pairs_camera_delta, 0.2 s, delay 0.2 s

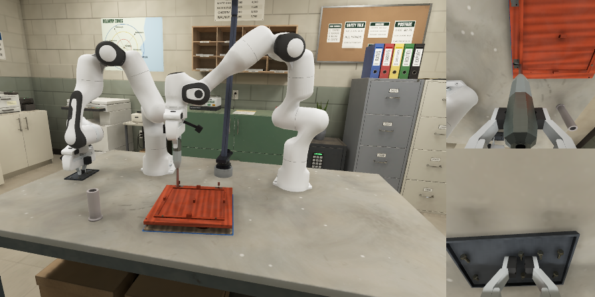R -737 120 1342, -3 97 25, 16 -25 96, 10. L -193 -20 1075, -3 97 25, -4 25 -97, 34. Camera 494, 3 -97 -25

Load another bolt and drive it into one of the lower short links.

R: position x=+0 y=+0 z=+0 grip=-10 | L: position x=+1 y=-2 z=+0 rotation rx=+0.1 ry=-0.1 rz=+0.3 grip=-34
